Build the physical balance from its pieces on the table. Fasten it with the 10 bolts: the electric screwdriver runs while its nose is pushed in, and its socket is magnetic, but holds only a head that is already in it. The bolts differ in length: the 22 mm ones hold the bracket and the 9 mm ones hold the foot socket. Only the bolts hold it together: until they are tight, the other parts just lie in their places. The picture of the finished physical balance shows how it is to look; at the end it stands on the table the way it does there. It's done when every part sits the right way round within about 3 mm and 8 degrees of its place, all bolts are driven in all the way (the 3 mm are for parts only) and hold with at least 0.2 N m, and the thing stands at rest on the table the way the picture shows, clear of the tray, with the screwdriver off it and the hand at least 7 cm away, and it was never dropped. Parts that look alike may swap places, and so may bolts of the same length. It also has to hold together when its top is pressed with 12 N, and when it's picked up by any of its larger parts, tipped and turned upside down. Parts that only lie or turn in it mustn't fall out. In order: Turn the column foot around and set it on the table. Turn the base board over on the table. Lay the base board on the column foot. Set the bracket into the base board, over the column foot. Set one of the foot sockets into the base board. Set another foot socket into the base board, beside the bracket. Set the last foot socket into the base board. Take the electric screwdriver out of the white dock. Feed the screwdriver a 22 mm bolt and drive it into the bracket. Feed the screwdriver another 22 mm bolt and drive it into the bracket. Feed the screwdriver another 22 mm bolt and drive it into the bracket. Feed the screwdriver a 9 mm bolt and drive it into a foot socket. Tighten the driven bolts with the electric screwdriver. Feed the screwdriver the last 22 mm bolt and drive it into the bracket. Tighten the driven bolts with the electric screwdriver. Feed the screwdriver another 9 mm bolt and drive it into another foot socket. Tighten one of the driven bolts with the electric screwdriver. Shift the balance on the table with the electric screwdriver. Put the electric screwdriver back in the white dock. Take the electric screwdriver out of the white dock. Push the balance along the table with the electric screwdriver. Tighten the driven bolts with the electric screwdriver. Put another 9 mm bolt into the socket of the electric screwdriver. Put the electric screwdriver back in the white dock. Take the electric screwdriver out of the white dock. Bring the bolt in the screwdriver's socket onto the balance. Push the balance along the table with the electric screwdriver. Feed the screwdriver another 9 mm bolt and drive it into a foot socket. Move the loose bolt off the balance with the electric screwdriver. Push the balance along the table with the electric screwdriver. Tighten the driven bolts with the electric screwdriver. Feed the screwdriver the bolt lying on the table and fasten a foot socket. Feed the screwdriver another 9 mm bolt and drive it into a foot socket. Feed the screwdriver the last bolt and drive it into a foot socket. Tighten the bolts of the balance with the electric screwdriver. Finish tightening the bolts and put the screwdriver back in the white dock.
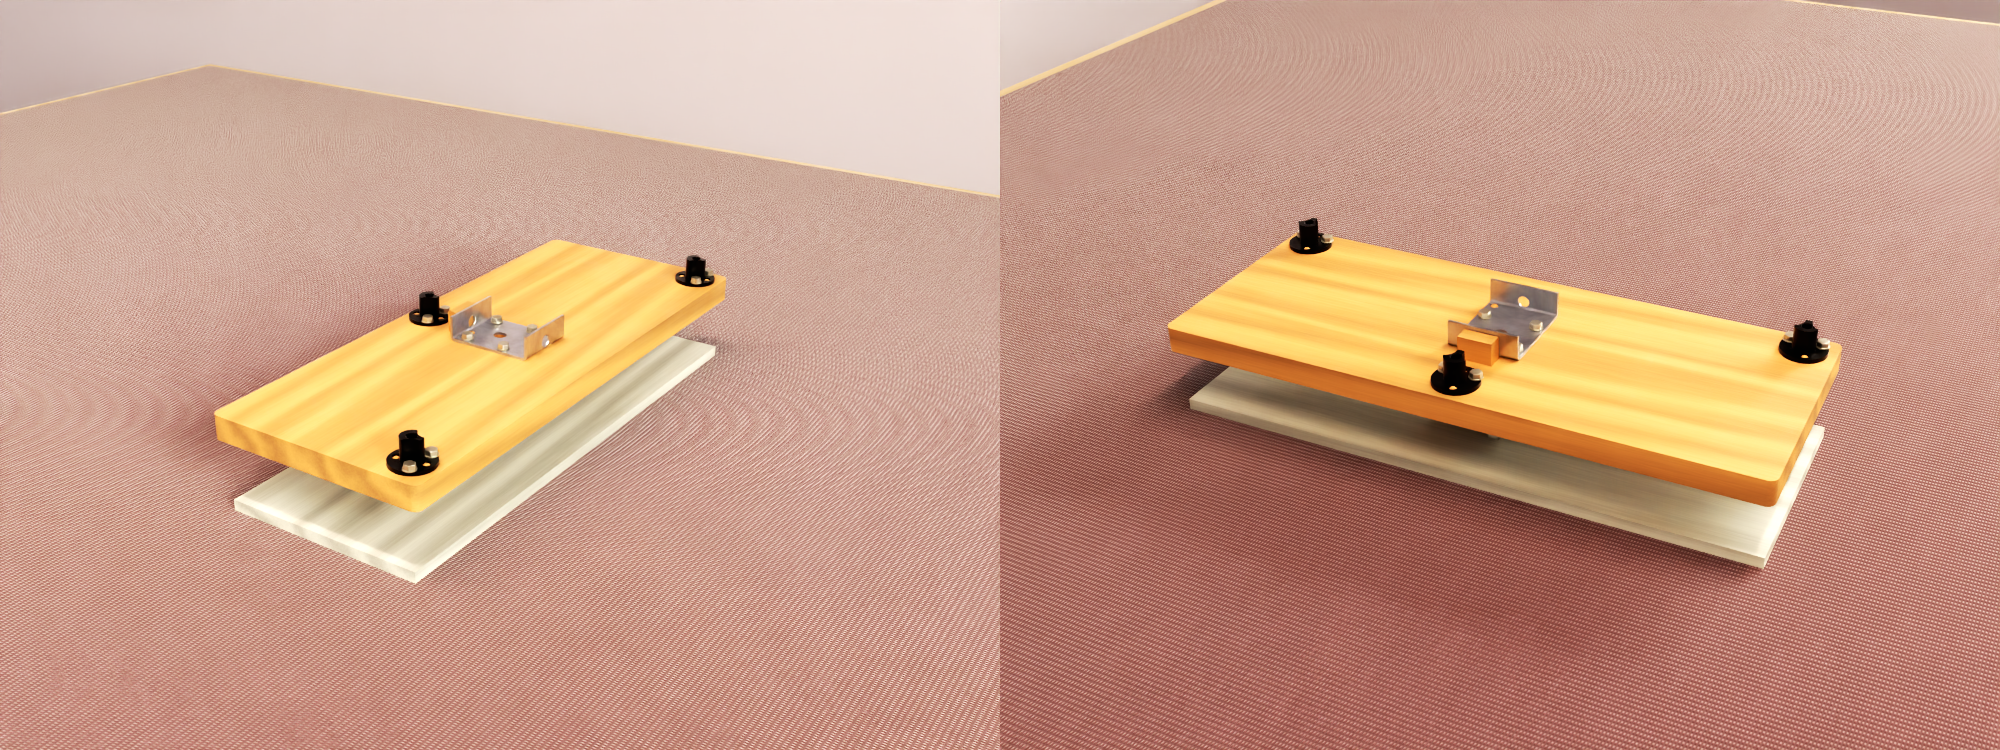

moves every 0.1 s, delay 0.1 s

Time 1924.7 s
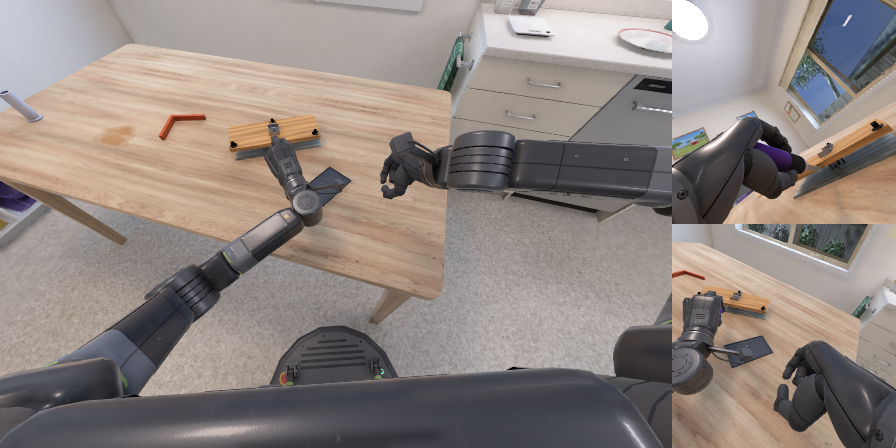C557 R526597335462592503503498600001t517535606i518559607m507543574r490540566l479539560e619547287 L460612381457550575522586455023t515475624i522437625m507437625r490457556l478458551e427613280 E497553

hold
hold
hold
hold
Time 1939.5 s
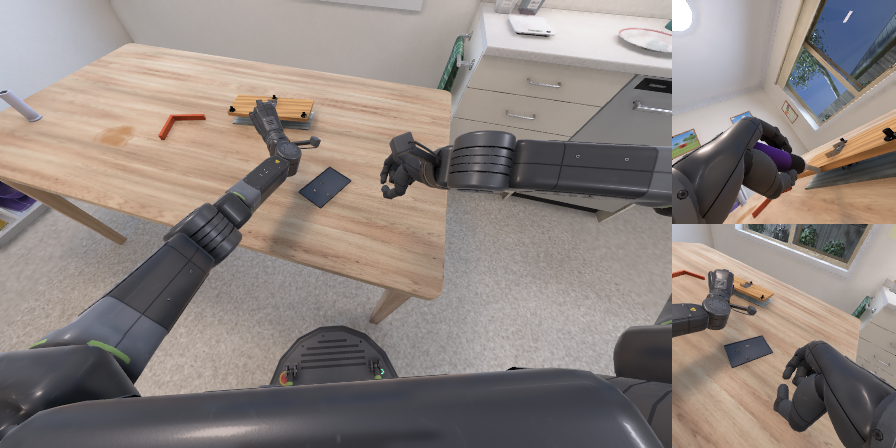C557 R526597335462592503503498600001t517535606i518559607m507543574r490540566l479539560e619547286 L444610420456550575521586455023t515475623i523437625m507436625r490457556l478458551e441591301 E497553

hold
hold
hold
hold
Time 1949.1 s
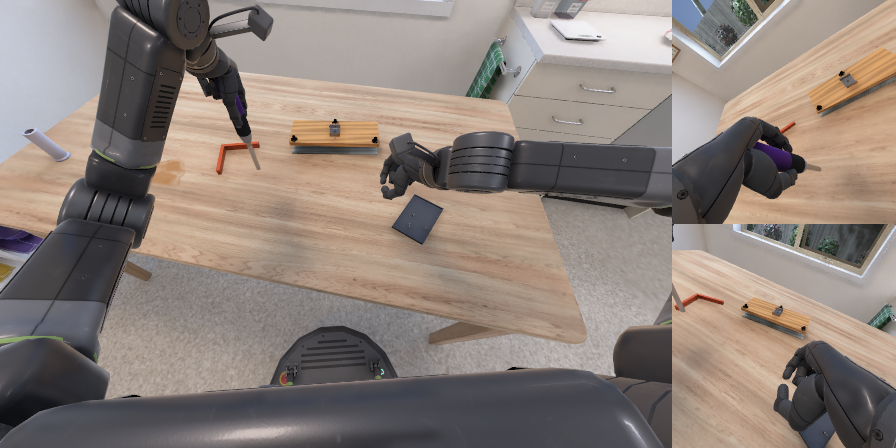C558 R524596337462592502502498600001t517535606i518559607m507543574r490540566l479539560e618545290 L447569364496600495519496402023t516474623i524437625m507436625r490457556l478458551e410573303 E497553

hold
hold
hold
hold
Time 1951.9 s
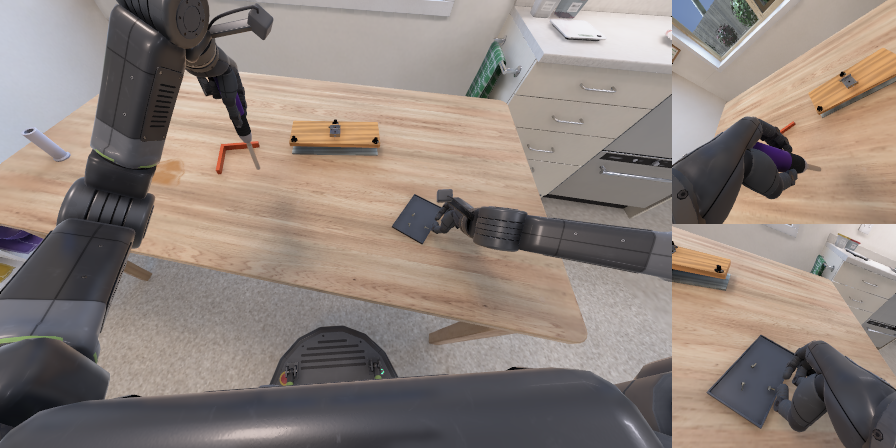C558 R566630336471595514548502587001t517535606i518559607m507543574r490540566l479539560e630556269 L447569364496600495519496402023t516474623i523437625m507436625r490457556l478458551e410573303 E497553

Lm499511495
hold
hold
hold
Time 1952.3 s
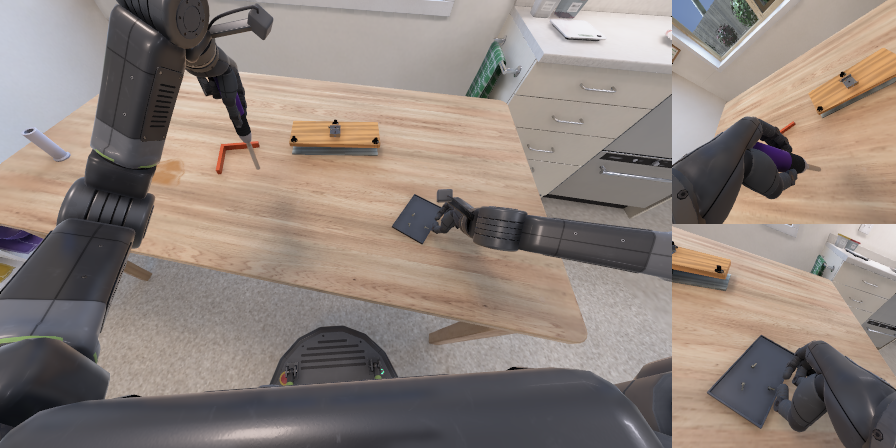C558 R566630336471595514548502587001t517535606i518559607m507543574r490540566l479539560e630556269 L447569364496600495519496402023t516474623i523437625m506436625r490457556l478458551e410573303 E497553

hold
hold
hold
Lt501476493
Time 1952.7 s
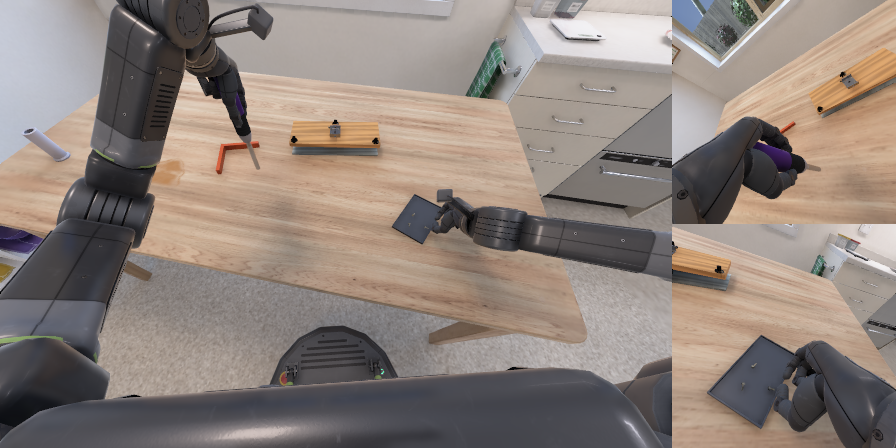C558 R566630336471595514548502587001t517535606i518559607m507543574r490540566l479539560e630556269 L447569364496600495519496402023t516474623i523437625m506436625r490457556l478458551e410573303 E497553

hold
hold
hold
hold
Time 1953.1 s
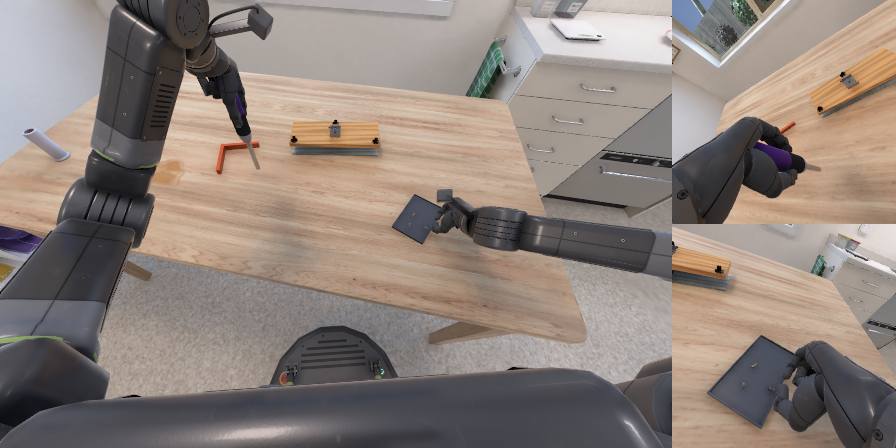C558 R566630336471595514548502587001t517535606i518559607m507543574r490540566l479539560e630556269 L447569364496600495519496402023t516474624i523436625m506436625r490457556l478458551e410573303 E497553

hold
hold
hold
hold
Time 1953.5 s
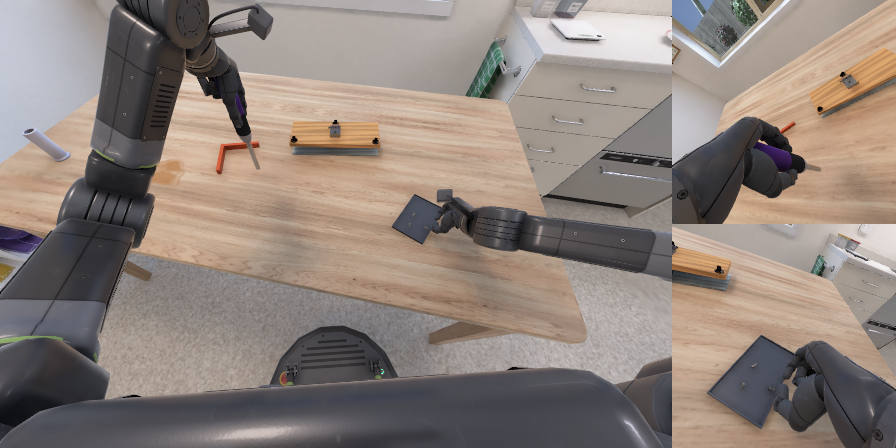C558 R566630336471595514548502587001t517535606i518559607m507543574r490540566l479539560e630556269 L447569364496600495519496402023t516474624i523436625m506436625r490457556l478458551e410573303 E497553

hold
hold
hold
hold
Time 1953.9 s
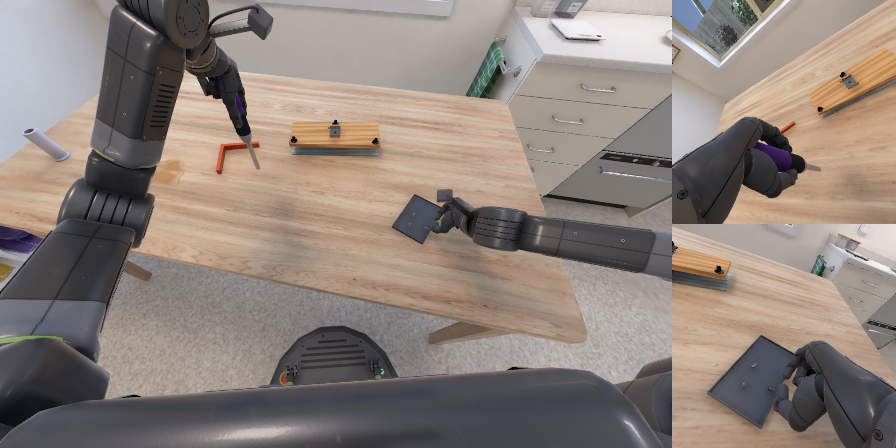C558 R566630336471595514548502587001t517535606i518559607m507543574r490540566l479539560e630556269 L447569364496600495519496402023t516474624i523436625m506436625r490457556l478458551e410573303 E497553

hold
hold
hold
hold
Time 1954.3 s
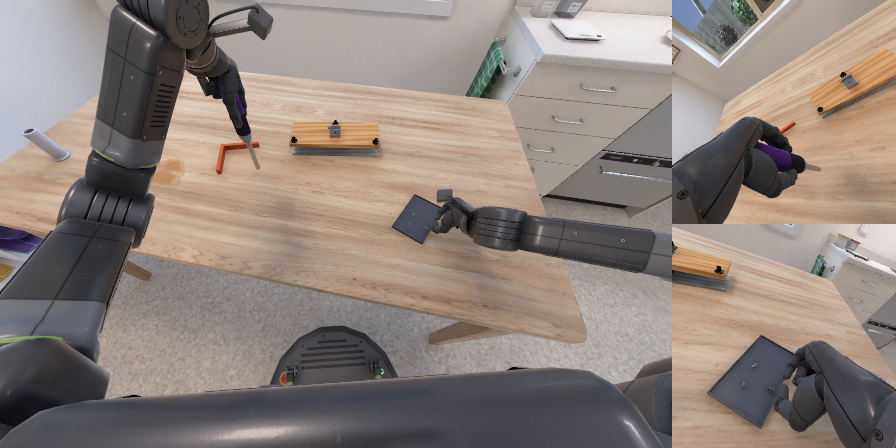C558 R566630336471595514548502587001t517535606i518559607m507543574r490540566l479539560e630556269 L447569364496600495519496402023t516474624i523436625m506436625r490457556l478458551e410573303 E497553

hold
hold
hold
hold
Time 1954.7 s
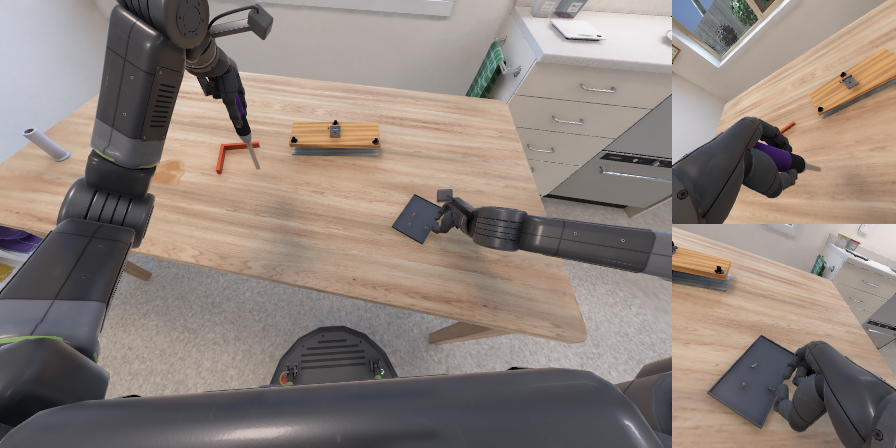C558 R566630336471595514548502587001t517535606i518559607m507543574r490540566l479539560e630556269 L447569364496600495519496402023t516474624i523436625m506436625r490457556l478458551e410573303 E497553

hold
hold
hold
hold
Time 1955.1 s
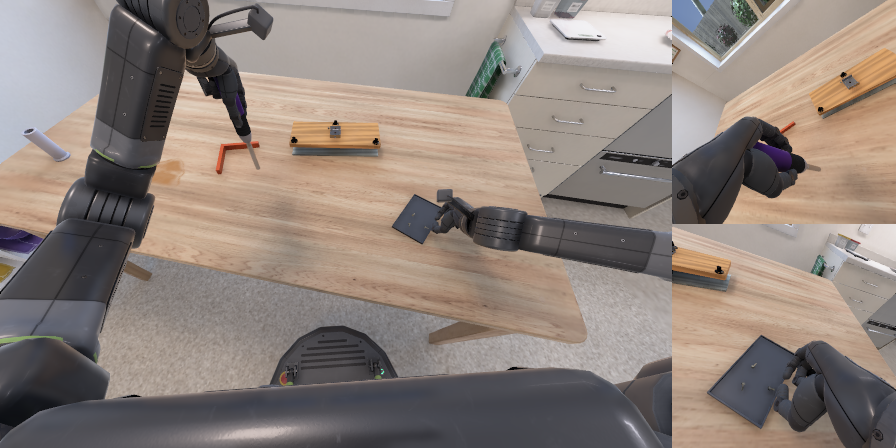C558 R566630336471595514548502587001t517535606i518559607m507543574r490540566l479539560e630556269 L447569364496600495519496402023t516474624i523436625m506436625r490457556l478458551e410573303 E497553

hold
R498501499500501500500
R497504499501502499500
R495508499502504499500
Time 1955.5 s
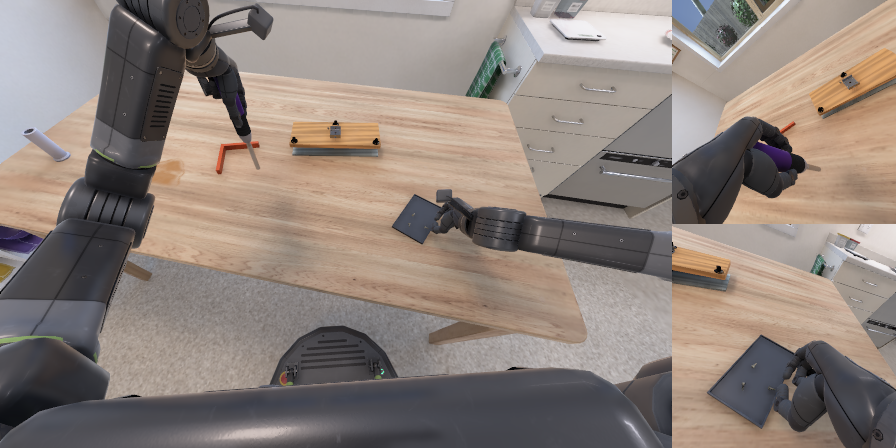C558 R565630336472595514549502587001t517535606i518559607m507543574r490540566l479539560e630556269 L447569364496600495519496402023t516474624i523436625m506436625r490457556l478458551e410573303 E497553

R494512499502506499500
R493514499502505499500 Lt500476492
R494513500501504499500
R497509499
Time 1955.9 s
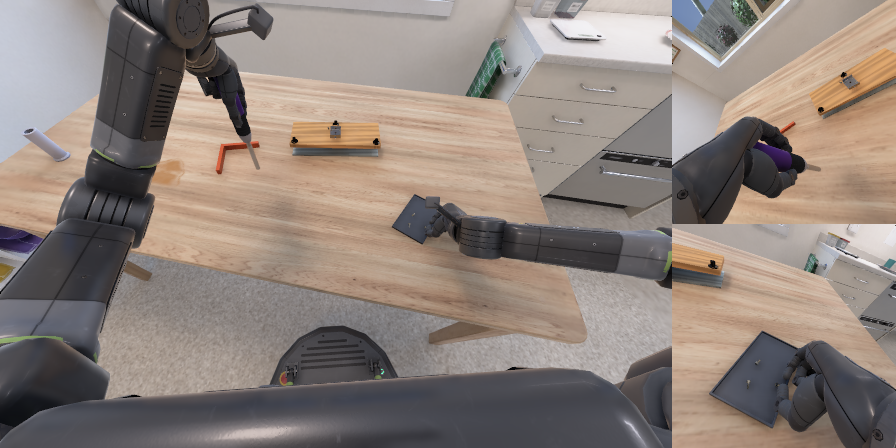C558 R563635337474595518555499584001t517535606i518559607m507543574r490540566l479539560e627559274 L447569364496600495519496402023t515474624i523436625m506436625r490457556l478458551e410573303 E497553

R499505499e497500505
hold
hold
hold
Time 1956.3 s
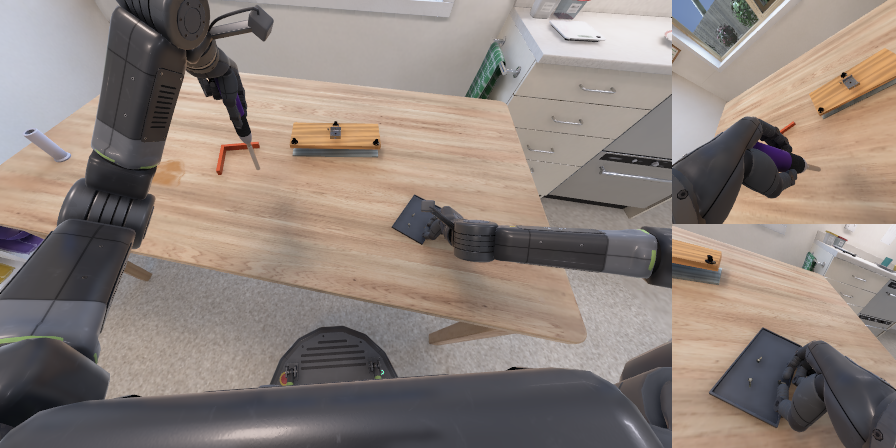C558 R563638337474595519556499583001t517535606i518559607m507543574r490540566l479539560e626561276 L447569364496600495519496402023t515474624i523436625m506436625r490457556l478458551e410573303 E497553

hold
hold
hold
hold
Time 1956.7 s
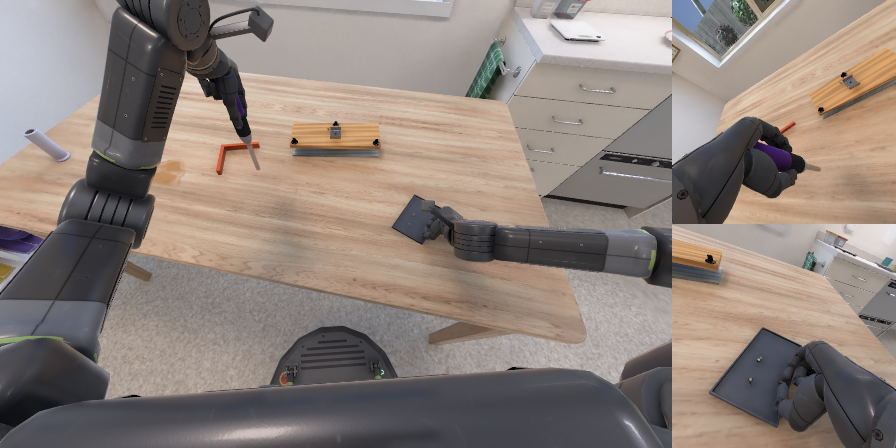C558 R563638337474595519556499583001t517535606i518559607m507543574r490540566l479539560e626561276 L447570364496600495519496402023t515474624i523436625m506436625r490457556l478458551e410573303 E497553

hold
hold
R499499499
R499500499
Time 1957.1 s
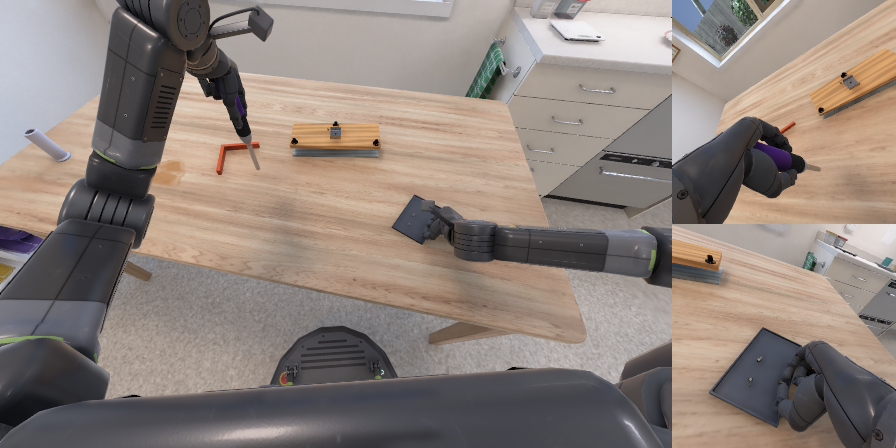C558 R563638337474595519556499583001t517535606i518559607m507543574r490540566l479539560e626561276 L447569364496600495519496402023t515474624i523436625m506436625r490457556l478458551e410573303 E497553

hold
R500500499
R500501499
hold
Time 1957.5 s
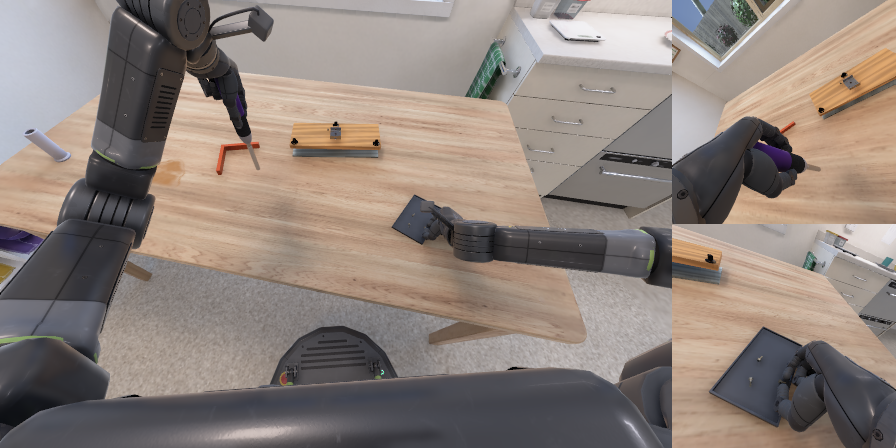C558 R563639337474595519556499583001t517535606i518559607m507543574r490540566l479539560e626561276 L447569364496600495519496402023t515474624i523436625m506436625r490457556l478458551e410573303 E497553

R499501500
R499501500t500499500
hold
R500498499t500499501
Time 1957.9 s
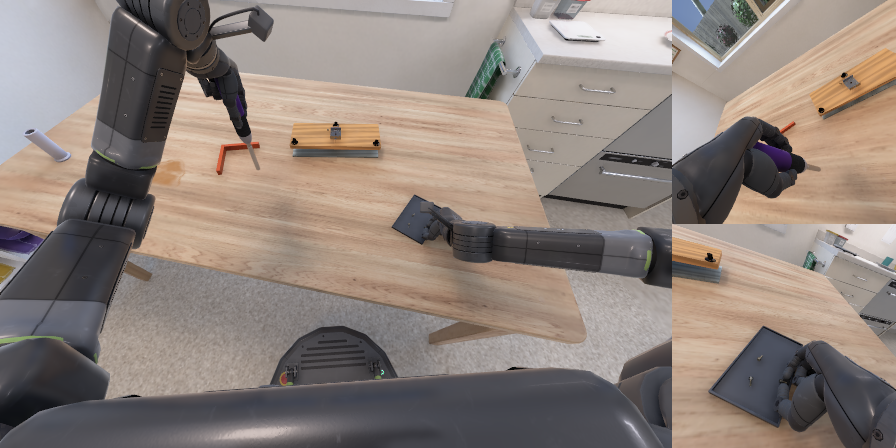C558 R563639337474595519556499583001t517535605i518559607m507543574r490540566l479539560e626561277 L447569364496600495519496402023t515474624i523436625m506436625r490457556l478458551e410573303 E497553

Ri500501501
hold
R499499499t500499501
hold
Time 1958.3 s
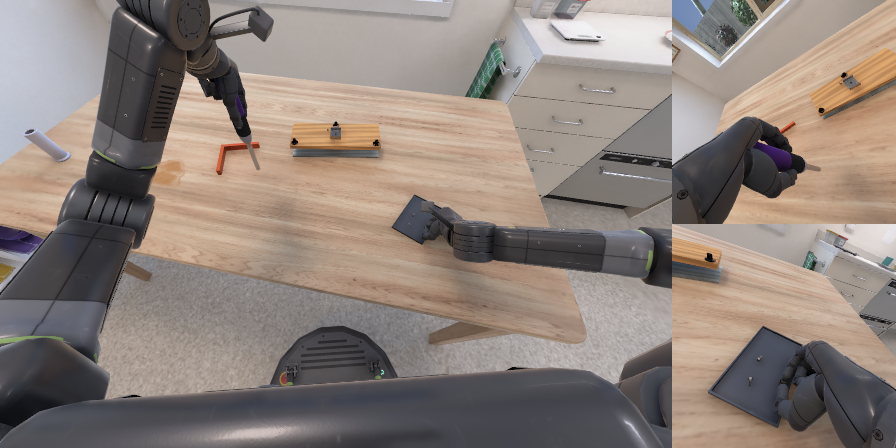C558 R563639337474595519556499583002t518535606i518559608m507543574r490540566l479539560e626561276 L447570364496600495519496402023t515474624i523436625m506436625r490457556l478458551e410573303 E497553

hold
Rt500499501
R499500499
R499501499t500500501i500498500
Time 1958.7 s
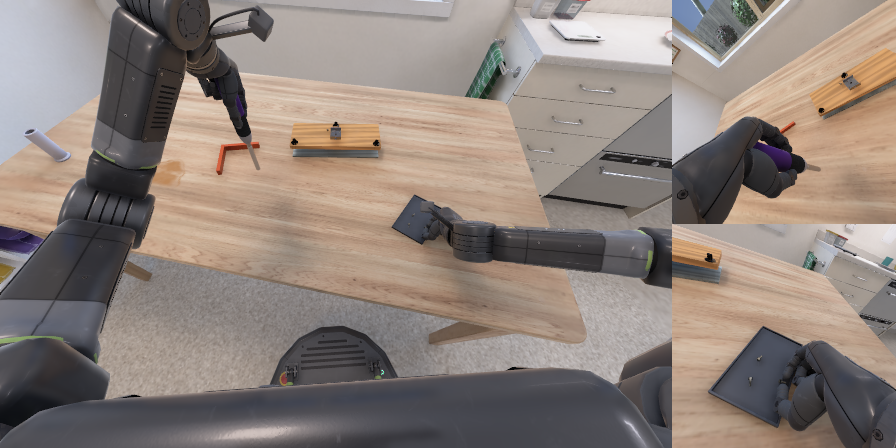C558 R563639337474595519556499583001t518535606i518559608m507543574r490540566l479539560e626561276 L447569364496600495519496402023t515474624i523436625m506436625r490457556l478458551e410573303 E497553

R499502499t500504500i501495500
Lt501477492
Ri501495500
Ri500496500
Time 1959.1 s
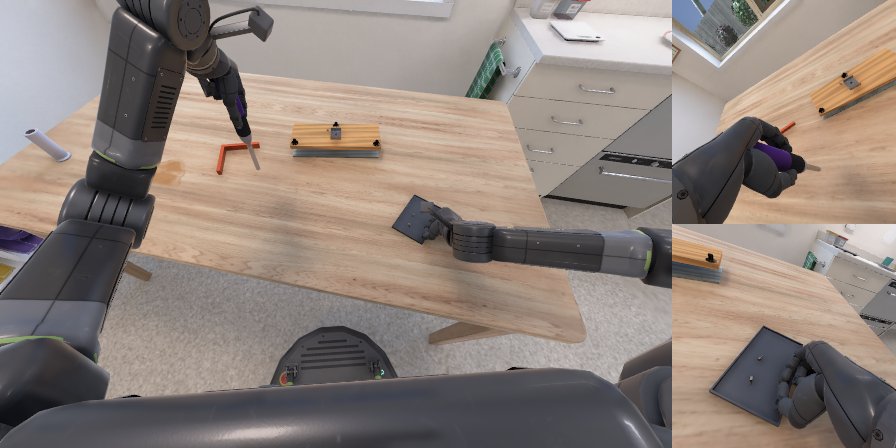C558 R563639337474595519556499583000t518538606i519555608m507543574r490540566l479539560e626561277 L447570364496600495519496402023t515474624i523436625m506436625r490457556l478458551e410573303 E497553

Rt500498500i500499499
R500501499t500501499i500497498m500500498r500500498l500500498
R500498499i500497499m500500497r500500497
R500495499m500500497r500500497l500500497
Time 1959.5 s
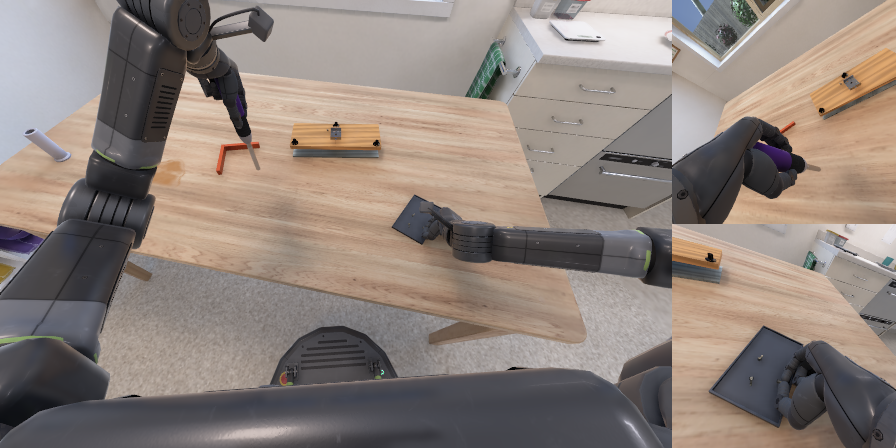C558 R563639337474595519556499583000t518538605i519552607m507543573r490540565l479539558e626561277 L447570364496600495519496402023t515474624i523436625m506436625r490457556l478458551e410573303 E497553

R500492499t500502500m500500497r500500497
R499491499t500503499m500500497r500500497l500500498
R499491499m500500497l500501498
R499493499m500500497r500501498
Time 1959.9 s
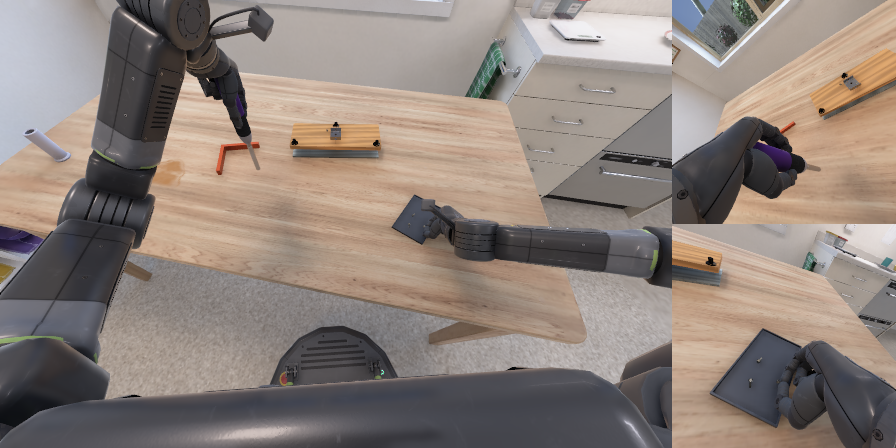C558 R563637337474595519556499583000t518538606i519551608m507544568r490540561l479540555e626560276 L447569364496600495519496402023t515474624i523436625m506436625r490457556l478458551e410573303 E497553

Rm500501498l500501498
hold
Rr500501499
hold
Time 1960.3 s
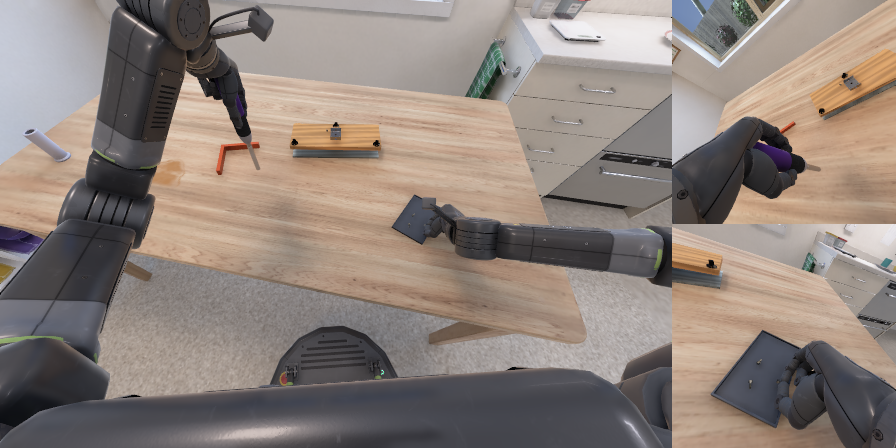C558 R563636337474595519556499583000t518538606i519551608m507544566r490541559l479541553e626560276 L447569364496600495519496402023t515474624i523436625m506436625r490457556l478458551e410573303 E497553

hold
hold
hold
hold
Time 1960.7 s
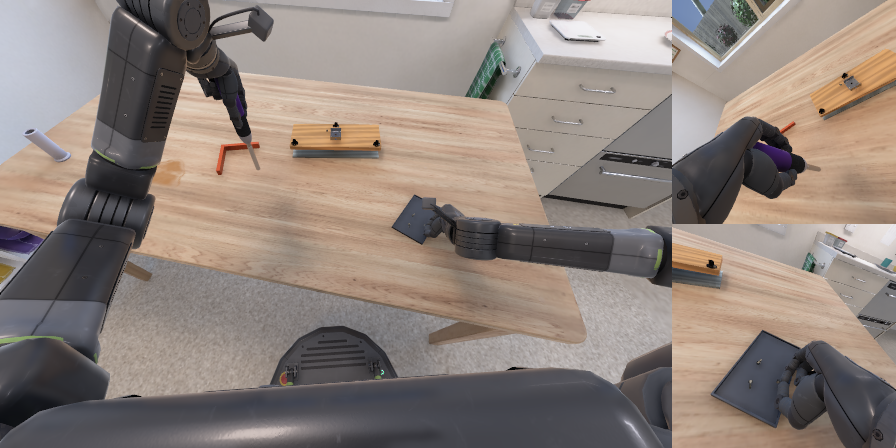C558 R563636337474595519556499583000t518538606i519551608m507544566r490542559l479541553e626560276 L447569364496600495519496402023t515474624i523436625m506436625r490457556l478458551e410573303 E497553

hold
hold
hold
hold
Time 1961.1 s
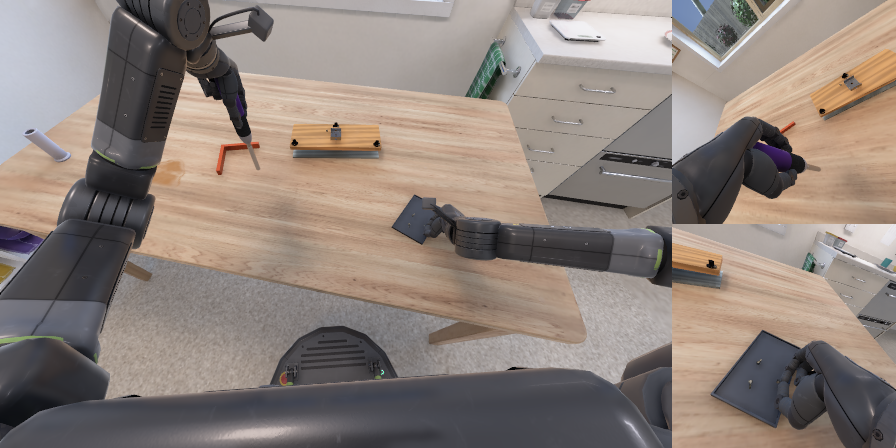C558 R563636337474595519556499583000t518538606i519551608m507544566r490542559l479541553e626560276 L447569364496600495519496402023t515474624i523436625m506436625r490457556l478458551e410573303 E497553

R500501499
R500504499
R500506499
R499505500
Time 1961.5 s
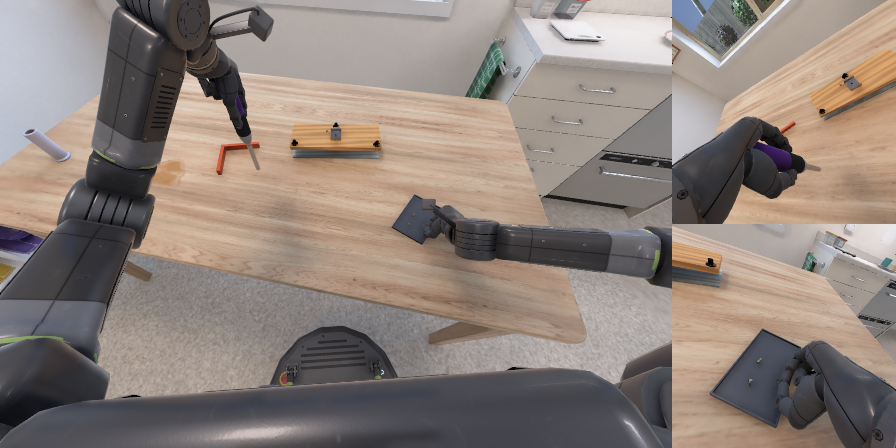C558 R563637337474595519556499583000t518538606i519551608m507544566r490542559l479541553e626561276 L447569364496600495519496402023t515474624i523436625m506436625r490457556l478458551e410573303 E497553

R499503500
R499501499
Rt500501500i500499500
Rt500499500i500501500
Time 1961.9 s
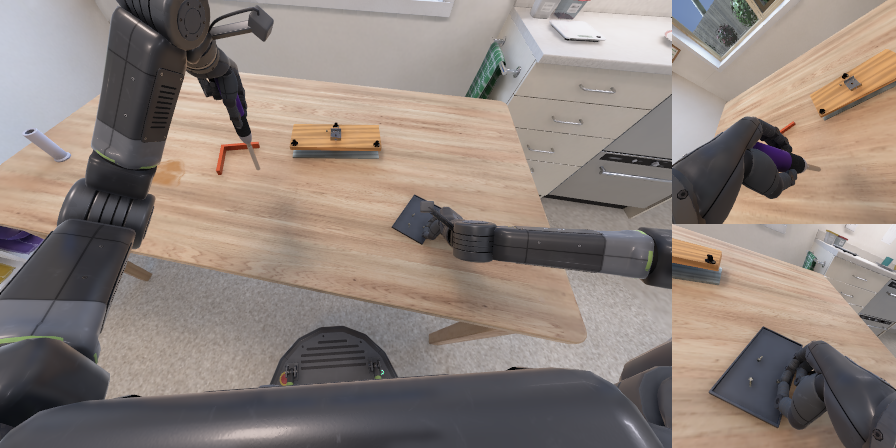C558 R563639337474595519556499583000t518538606i519551608m507544566r490542559l479541553e626561276 L447569364496600495519496402023t515474624i523436625m506436625r490457556l478458551e410573303 E497553

hold
Rt500498500i500502500
Rt500496500i499507500m500499503r500500502l500500502
Rt500497500m500498504r500500503l500500503
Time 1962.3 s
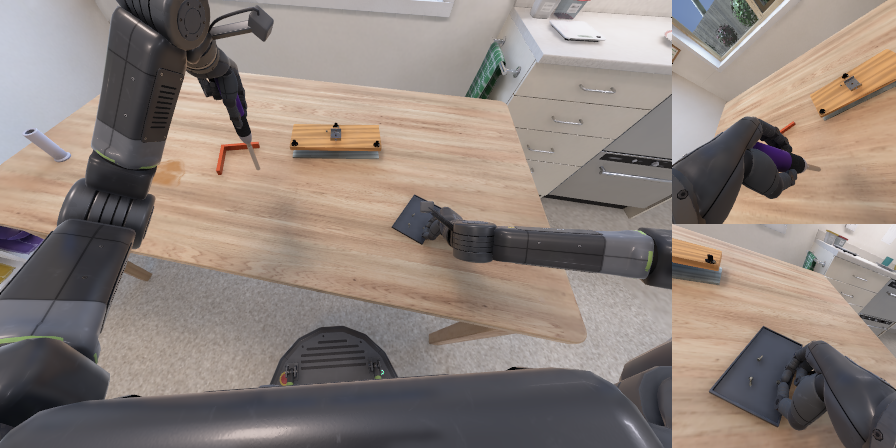C558 R563639337474595519556499583000t518537606i519553608m507544567r490542559l479541553e626561276 L447569364496600495519496402023t515474624i523436625m506436625r490457556l478458551e410573303 E497553

Rm499500505r499501503l500500503
Rm499500505r500500502
R499499500m500500502r500500502l500500502
R498499501m500500502
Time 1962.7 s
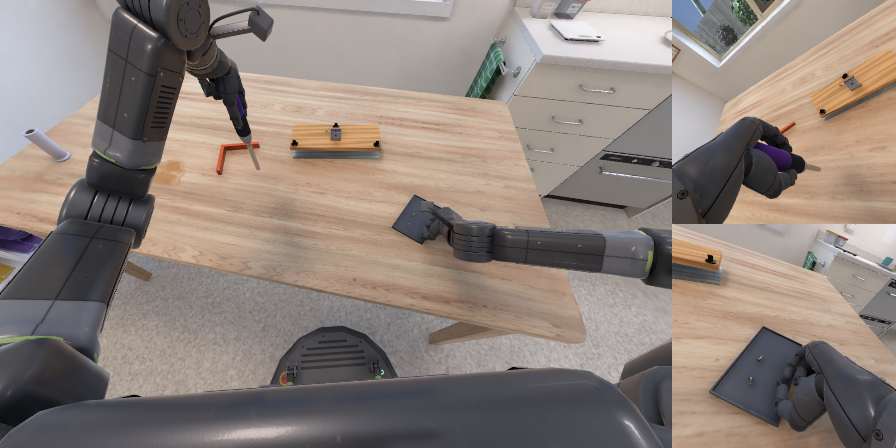C558 R563639337474595519556499583002t518534606i518559608m506543573r490542562l479541557e626561276 L447569364496600495519496402023t515474624i523436625m506436625r490457556l478458551e410573303 E497553

R497500501r500500502
R498502500r500498503l500499502
hold
hold
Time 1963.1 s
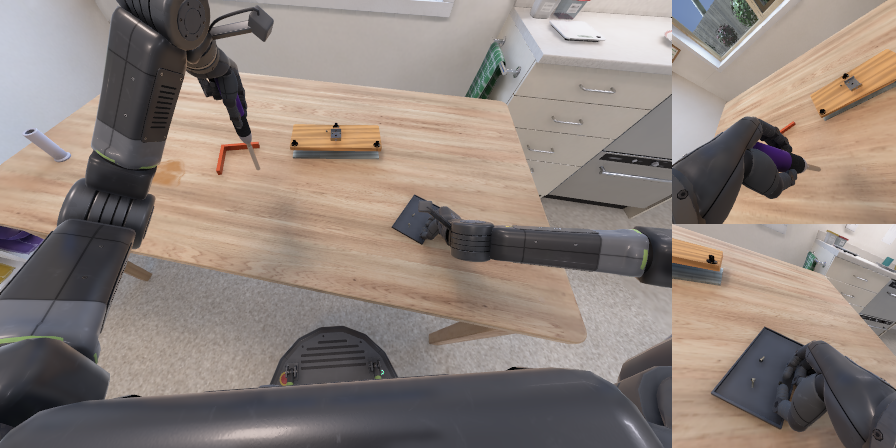C558 R562639338474595519556499583002t518534606i518559607m506543574r490541566l478540559e625562277 L447569364496600495519496402023t515474624i523436625m506436625r490457556l478458551e410573303 E497553

Rt499501501i500499500
Rt499504501i500496501
hold
Ri501495500
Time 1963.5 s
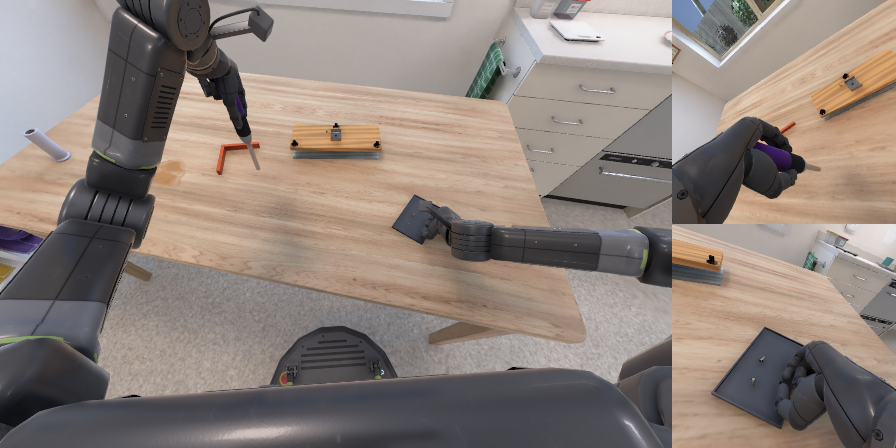C558 R562639338474595519556499583000t518537606i518557608m506543574r490540566l478539560e626562277 L447570364496600495519496402023t515474624i523436625m506436625r490457556l478458551e410573303 E497553

Rt500502500i501495499
hold
Rt500503501i500497500 Lm500511496
R500499499t500498500i499500500
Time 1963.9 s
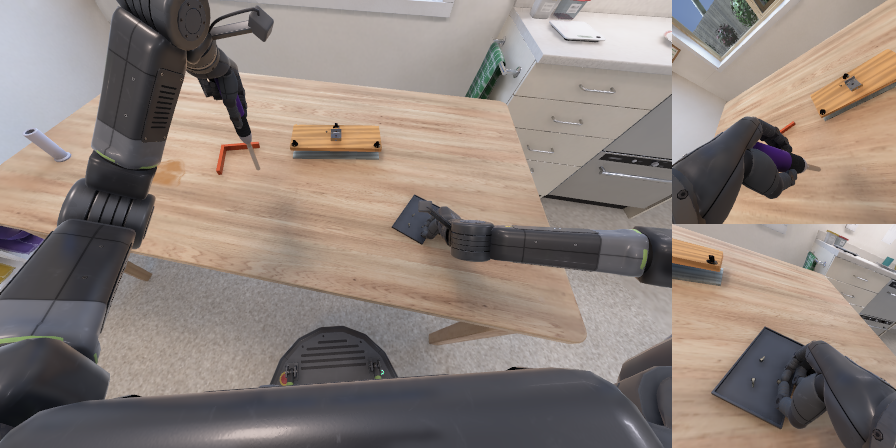C558 R562639338474595519556499583000t518539606i519552608m506543574r490540566l478539560e626562277 L447570364496600495519496402023t515474624i523436625m506436625r490457556l478458551e410573303 E497553

R500496499t500500499i500498499m500500499r500500498l501500499
R500493499t500501499i501497498m500500497r500500497l501500497
R500491499t500503499r500500497 Lt501477493
R500492499m500500497r500500497l500500497
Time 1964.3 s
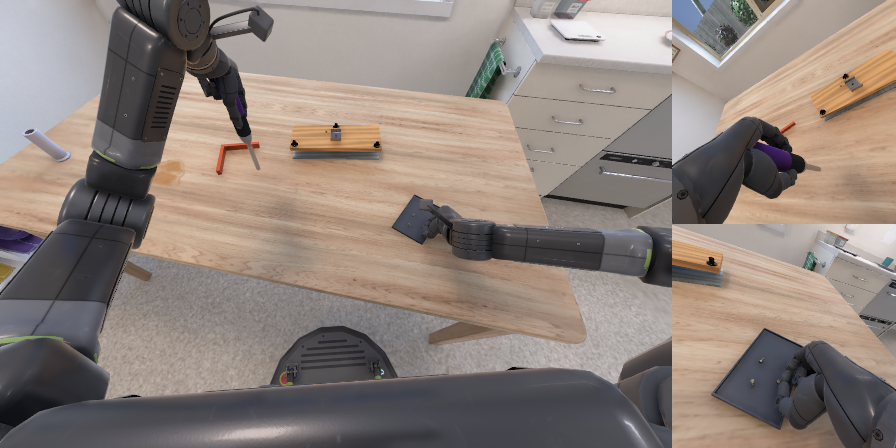C558 R562638337474595519556499583000t518538606i519552607m506543572r490540564l479540558e626561277 L447570364496600495519496402023t515474624i523436625m507436625r490457556l478458551e410573303 E497553

R500494499i500497499m500500497r500500497
R499496499m500500497l500500498
R499497499m500500497r500501498l500501498
Rm500501498
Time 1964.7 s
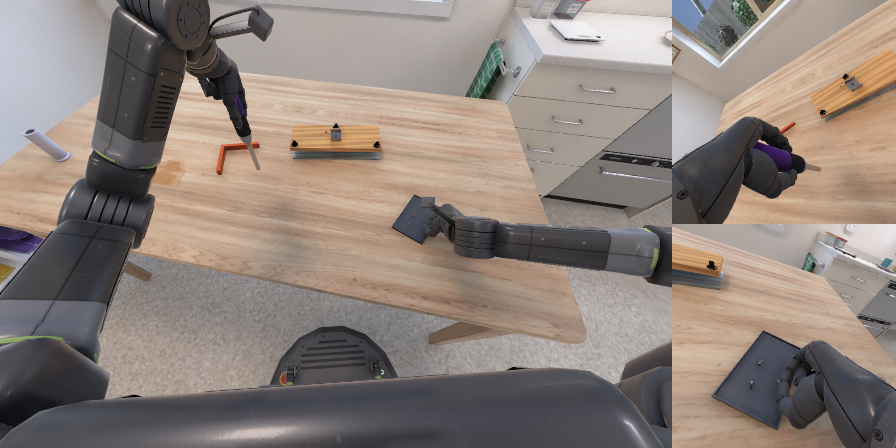C558 R563636337475595519556499583000t517539606i519551608m506543568r490540561l479540555e626561276 L447569364496600495519496402023t515474624i523436625m507436625r490457556l478458551e410573303 E497553

Rr500501499
Rr500501499
hold
hold
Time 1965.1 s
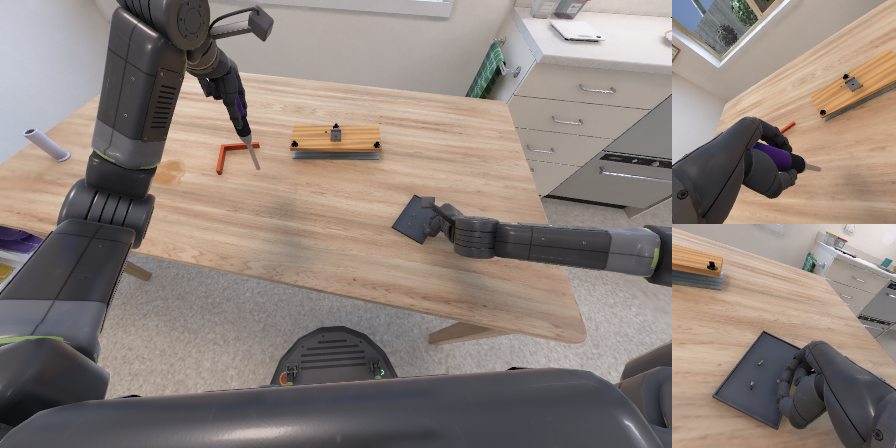C558 R562636337474595519556499583000t517539606i519551608m506544566r490541559l479541554e626561276 L447569364496600495519496402023t515474624i523436625m507436625r490457556l478458551e410573303 E497553

hold
hold
hold
hold
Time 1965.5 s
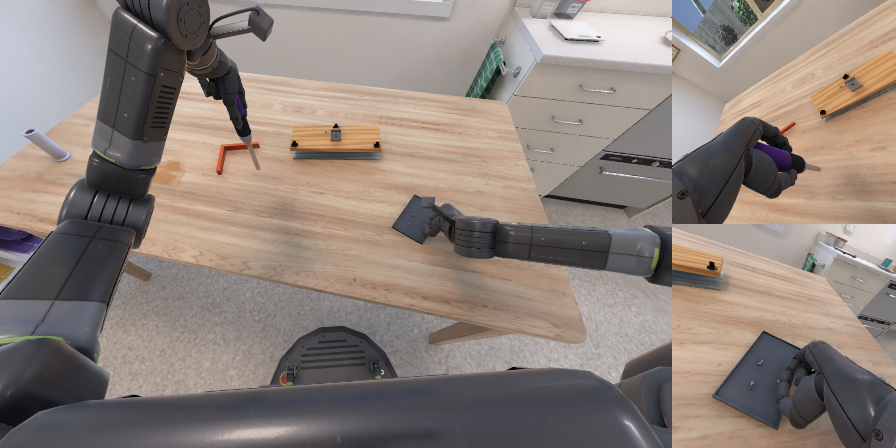C558 R562636337474595519556499583000t517539606i519551608m506544566r490542559l479541554e626561276 L447569364496600495519496402023t515474624i523436625m507436625r490457556l478458551e410573303 E497553

hold
hold
hold
hold
